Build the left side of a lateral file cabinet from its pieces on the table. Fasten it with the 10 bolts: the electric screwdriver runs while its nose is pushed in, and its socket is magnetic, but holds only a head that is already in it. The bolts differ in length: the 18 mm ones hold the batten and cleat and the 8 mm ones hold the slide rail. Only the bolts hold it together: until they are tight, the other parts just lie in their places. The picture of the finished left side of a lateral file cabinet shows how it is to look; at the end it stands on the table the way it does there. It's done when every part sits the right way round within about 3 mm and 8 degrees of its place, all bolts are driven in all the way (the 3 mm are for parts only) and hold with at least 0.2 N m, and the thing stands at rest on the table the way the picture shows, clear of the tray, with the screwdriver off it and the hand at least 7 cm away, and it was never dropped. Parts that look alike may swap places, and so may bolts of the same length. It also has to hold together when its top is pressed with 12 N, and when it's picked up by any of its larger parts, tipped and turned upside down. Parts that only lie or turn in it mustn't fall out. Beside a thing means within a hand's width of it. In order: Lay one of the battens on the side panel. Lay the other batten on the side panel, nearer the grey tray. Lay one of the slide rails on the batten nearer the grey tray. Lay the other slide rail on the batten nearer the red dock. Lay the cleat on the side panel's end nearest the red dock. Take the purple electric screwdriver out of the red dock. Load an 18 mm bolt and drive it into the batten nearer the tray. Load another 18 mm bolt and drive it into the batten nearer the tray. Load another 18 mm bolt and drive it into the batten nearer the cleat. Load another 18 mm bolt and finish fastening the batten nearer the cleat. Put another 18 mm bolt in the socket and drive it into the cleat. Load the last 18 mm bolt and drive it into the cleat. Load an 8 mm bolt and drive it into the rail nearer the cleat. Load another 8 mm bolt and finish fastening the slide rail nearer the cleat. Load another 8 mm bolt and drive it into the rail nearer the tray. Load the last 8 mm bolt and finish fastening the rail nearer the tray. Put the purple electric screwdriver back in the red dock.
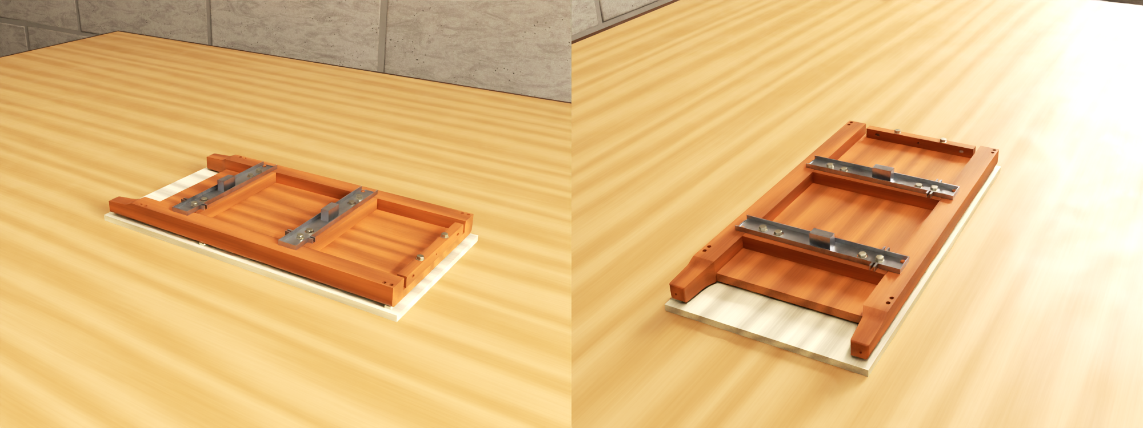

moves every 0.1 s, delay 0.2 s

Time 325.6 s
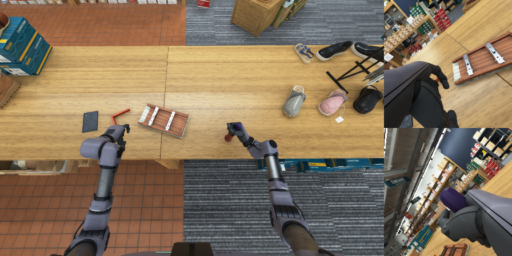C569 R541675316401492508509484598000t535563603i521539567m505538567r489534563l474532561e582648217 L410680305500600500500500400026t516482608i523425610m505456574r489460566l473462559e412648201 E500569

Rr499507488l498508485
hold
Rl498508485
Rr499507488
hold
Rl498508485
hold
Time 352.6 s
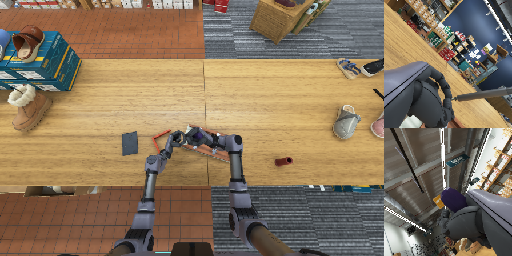C569 R490644286418480446462449577000t535564603i521539566m505538566r489534563l474531560e547653215 L489693309593513534535496406000t516459608i521449610m505456567r488458559l473461553e452653196 E500569

hold
L500499500499502501500t501497498
L499500501498507502500
L499500502497511503500
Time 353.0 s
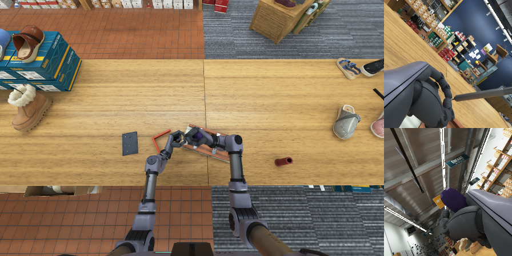C569 R490644286418481446462449577000t535564603i521539566m505538566r489534563l474531560e547653215 L489692309593513534535496406000t516459608i521449610m505456567r488458559l473461553e452653195 E500569

L499498502496512504500
L500498501496512504500
L500500501497511503500
L499500502497511504500
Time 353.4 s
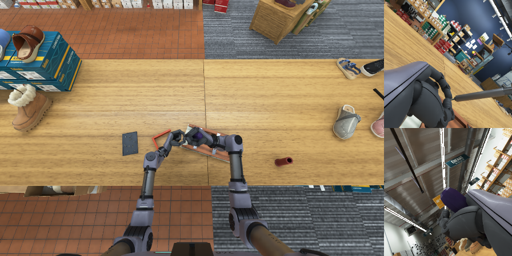C569 R490644286418480446462449577000t535564603i521539566m505538566r489534563l474531560e547653215 L489692309596518520522493403000t515460608i521449610m505456567r488458559l473461553e450654199 E500569

L500498502496511504500
L501498501496512504500
L500500502496512503500
L499501502496512503500i500504497
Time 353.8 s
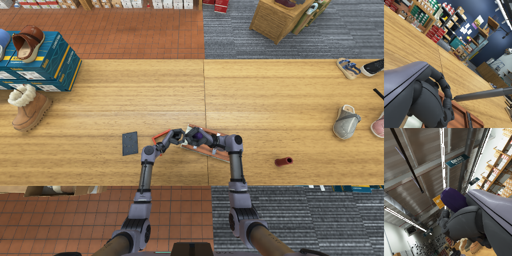C569 R490644286418480446462449577000t535564603i521539566m505538566r489534563l474531560e547653215 L489692308597524503506488401000t515460608i521449610m505456567r488458559l473461553e447654205 E500569

L500498501497512504500
L501498501497512504500
L500500502496511504500
L500500502496511504500
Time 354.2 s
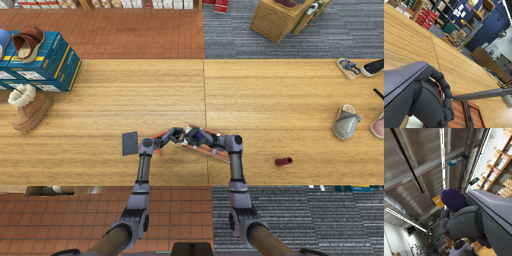C569 R490644286418480446462449577000t535564603i521539566m505538566r489534563l474531560e547653215 L489692308595528484489483402000t515460608i521449609m505456567r488458559l473461553e445653213 E500569

L500498501496512504500
L501498501497512503500
L500500502497512503500
L500500502496512504500
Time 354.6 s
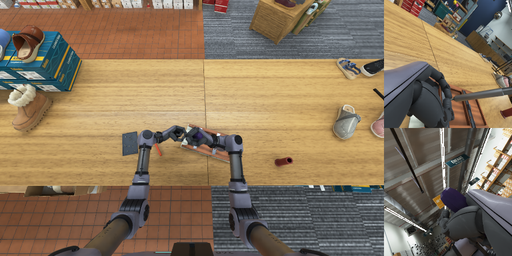C569 R490644286418480446462449577000t535564603i521539566m505538566r489534563l474531560e547653215 L489692308589532466473476407000t515460608i521449609m505456567r488458559l473461553e444652222 E500569

L501498501496511504500
L501498501497511504500
L500501502497512504500
L500501502496512504500
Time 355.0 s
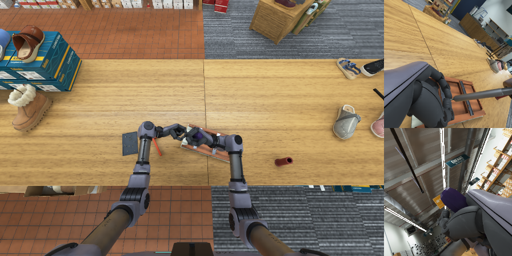C569 R490644286418480446462449577000t535564603i521539566m505538566r489533563l474531560e547653215 L489692308580533450459470414000t515460608i521449609m505456567r488458559l473461553e445649232 E500569

L501498501496512504500t501496499
L502498501496512504500
L501501502497511503500
L501501502497511504500i500505497
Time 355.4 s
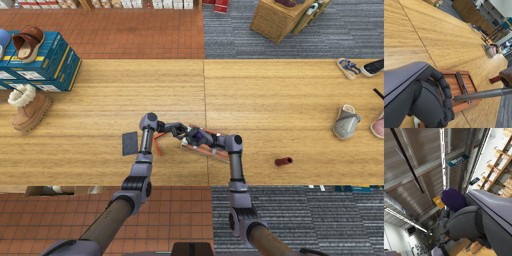C569 R490644286418480446462449577000t535564603i521539566m505538566r489533563l474531560e547653215 L489692308568534435447462424000t516460608i521449609m505456567r488458559l473461553e447644243 E500569

L501498501497512504500
L501498501497510503500
L500501501
L499503500
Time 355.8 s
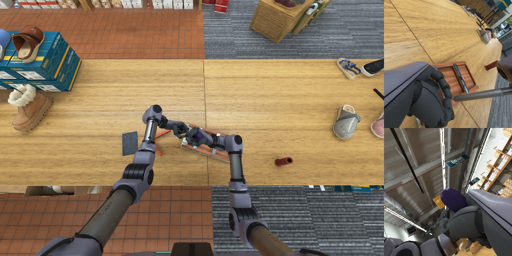C569 R488643287418480447462449577000t535564603i521539566m505538566r489533563l474531560e544652215 L487691309553534423436456437000t515459608i521448610m505456567r488458559l473461553e447636255 E500569

L499503500
R500499500501500499500 L499502501
hold
hold
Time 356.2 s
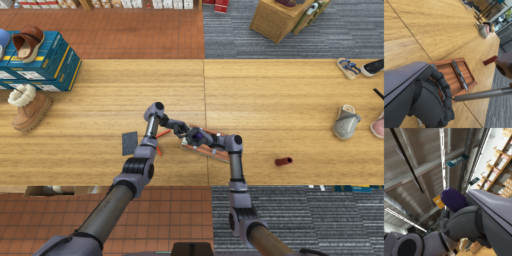C569 R488643287418480447462449578000t535564603i521539566m505538566r489533563l474531560e544652216 L487691309550533420434454440000t516459608i521448610m505456567r488458559l473461553e448633259 E500569

hold
hold
hold
hold
R500499500
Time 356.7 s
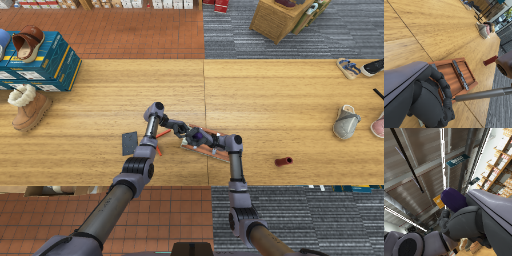C569 R490644286418480446462449577000t535564603i521539566m505538566r489533563l474531560e547653215 L488693308550533420435454440000t516459608i521448610m505456567r488458559l473461553e450634258 E500569

hold
hold
hold
Rm500509492
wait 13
Rm500509491
hold
hold
hold
hold
hold
hold
hold
hold
hold
hold
Lt501498499i500503498
Lt500499500i500501500
Lt500501500i500499500
hold
Lt500502500i500498500
hold
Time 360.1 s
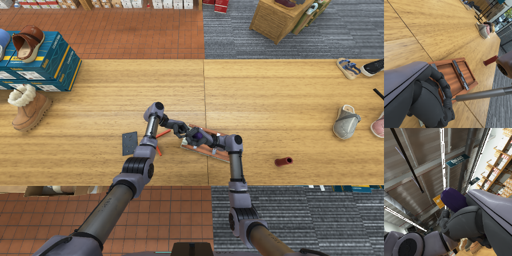C569 R490644286418480446462449577000t535564603i521539566m505538566r489533563l474531560e547653215 L488693308550533420435454440000t516460608i521448610m505456567r488458559l473461553e450634258 E500569

Lt500504500i500496500
Lt500506500i501494500m500500503r500501503l500501502
Lt500504500m500501505r500501504l500501504
Lm500500506r500501505l500501505
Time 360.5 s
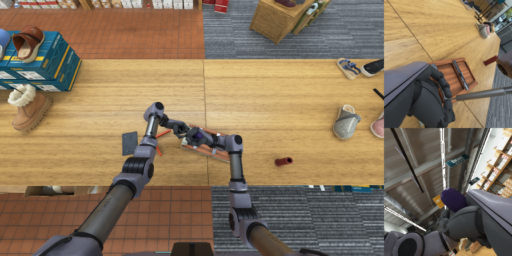C569 R490644286418481446462449577000t535564603i521539566m505538566r489533563l474531560e547653215 L488693308550533420435454440000t516463609i522445610m505456567r488458559l473461554e450634258 E500569

Lt500501500m500500504r500501504
Lm500500503l500500502
R501500499500500499500
R505503497498500498500
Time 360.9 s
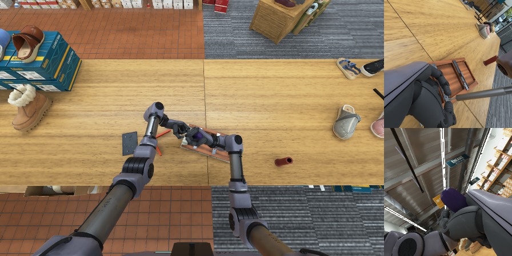C569 R490644286418481446462449577000t535564603i521539566m505538566r489533563l474531560e547653215 L488693308550533420435454440003t516466609i522440610m505456573r489460565l473463559e450634258 E500569

R508507496496501495500
R507512503493501491500
R503516512490501489500 L500501500500500501500
R500519518489502488500 L497502499500500505500
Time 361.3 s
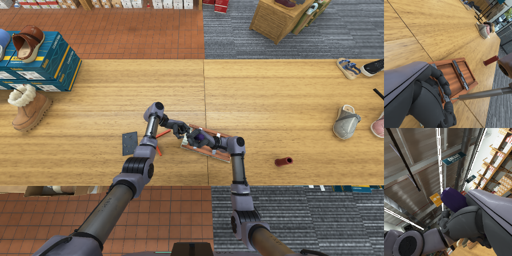C569 R492646285417482448460455580000t535564603i521539566m505538566r489533563l474531560e549653212 L488693308550533420435454440003t516467609i522440610m505457574r489460566l473462559e450634258 E500569

R499521519489502488500 L493503496500500509500
R498524519489501488500 L490504492500500512500
R496522517491501490500 L489505492500500513500
R497518511495501494500 L491504494500500511500
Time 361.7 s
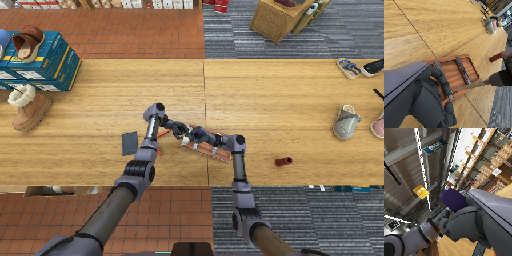C569 R492656292413488452455477586000t535564603i521539566m505538566r489533563l474531560e550653215 L486694306547538420440448440003t516467609i522440610m505457574r489460566l473462559e451636255 E500569

R499513505499501497500 L495502496500500507500
R500508502 L498501498500501504500
R500503501
R499501500500500499500
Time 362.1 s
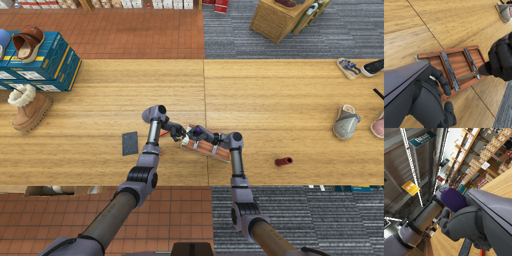C569 R491663297412491453455486588000t535564603i521539566m505538566r489533563l474531560e549653219 L483696304542544421448440439003t516467609i522440610m505457574r489460566l473462559e453640250 E500569

hold
hold
hold
hold
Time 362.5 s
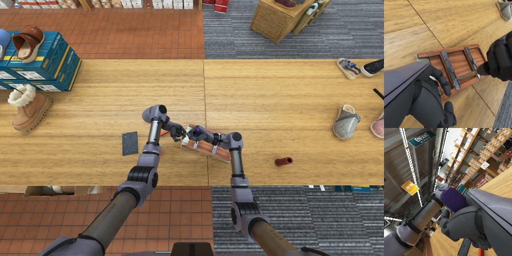C569 R491664297412491454455486588000t535564603i521539566m505538566r489533563l474531560e549653219 L483696304541544420448440440003t516467609i522440610m505457574r489460566l473462559e453640250 E500569

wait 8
Rm500509492
hold
hold
hold
hold
hold
hold
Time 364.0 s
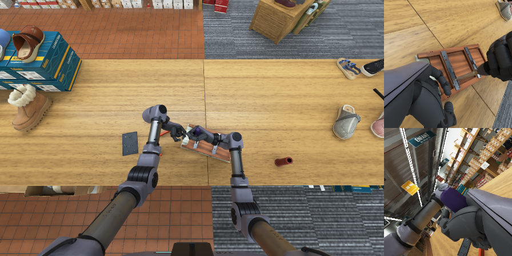C569 R491664297412491454455486588000t535564603i521539566m505538566r489533563l474531560e549653219 L483696304541544420448440440003t516467609i522440610m505457574r489460566l473462559e453639250 E500569

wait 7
Rm500509491
hold
hold
hold
hold
R500500501
R500503502
R500505502
R500504501
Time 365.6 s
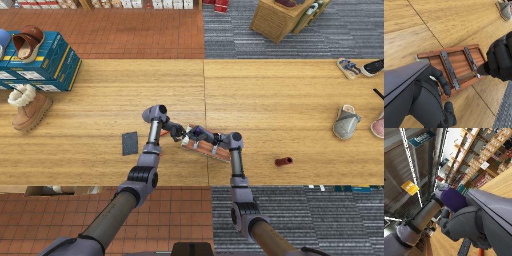C569 R491664297412491454455486588000t535564603i521539566m505538566r489533563l474531560e549653219 L483696304541544420448440440003t516467609i522440610m505457574r489460566l473462559e453639250 E500569

R500502499
hold
R500502499
hold
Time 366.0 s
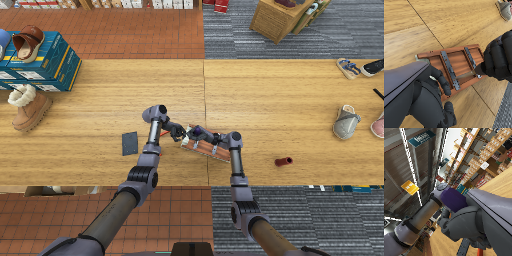C569 R491665297412492454455486588000t535564603i521539566m505538566r489533563l474531560e549652220 L483696304541544420448440440003t516467609i522440610m505457574r489460566l473462559e453639250 E500569

hold
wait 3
R500499500
R500497500
R500496500
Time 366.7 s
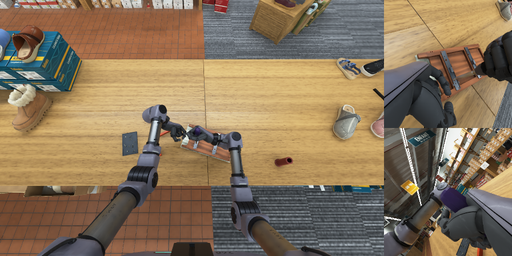C569 R491665297412492454455486588000t535564603i521539566m505538566r489533563l474531560e549652220 L483696304541544420448440440003t516467609i522440610m505457574r489460566l473462559e453639250 E500569

R500496500
R500497500
hold
hold
